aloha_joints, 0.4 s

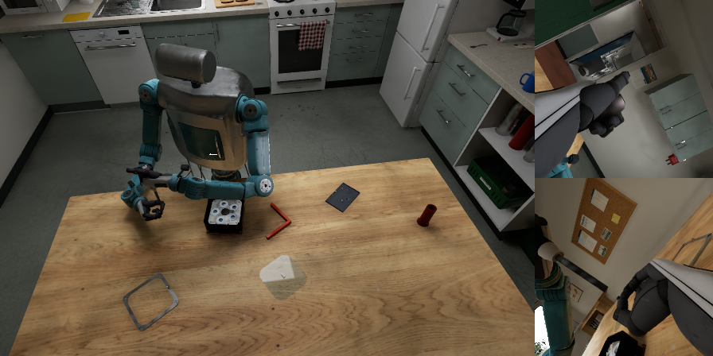R joints 24 10 -18 81 116 -57 1, 487 -3 907, -34 92 22, 94 34 3, 0, tips 18 41 106, 19 53 107, 7 45 63. L joints 48 20 -37 105 110 -36 50, 459 -57 1129, -47 -82 33, -85 52 7, 0, tips 66 -95 79, 21 -31 69, 5 -32 60. Torso joints 252. Base. Camera 1037 653 1902, -62 -24 -75, -33 94 -3
[0.832, 0.344, -0.651, 1.841, 1.928, -0.633, 0.879, 0.00, 0.066, -0.095, 0.079, 0.021, -0.031, 0.069, 0.005, -0.032, 0.060, 0.427, 0.174, -0.318, 1.408, 2.022, -0.991, 0.014, 0.00, 0.018, 0.041, 0.106, 0.019, 0.053, 0.107, 0.007, 0.045, 0.063, 0.252, 0.000, 0.000, 0.000]

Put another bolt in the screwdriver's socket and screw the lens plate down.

[0.809, 0.344, -0.652, 1.837, 1.923, -0.633, 0.855, 0.00, 0.064, -0.096, 0.079, 0.022, -0.032, 0.065, 0.005, -0.034, 0.058, 0.427, 0.174, -0.318, 1.408, 2.022, -0.990, 0.014, 0.00, 0.020, 0.055, 0.098, 0.023, 0.037, 0.094, 0.007, 0.044, 0.064, 0.252, 0.000, 0.000, 0.000]
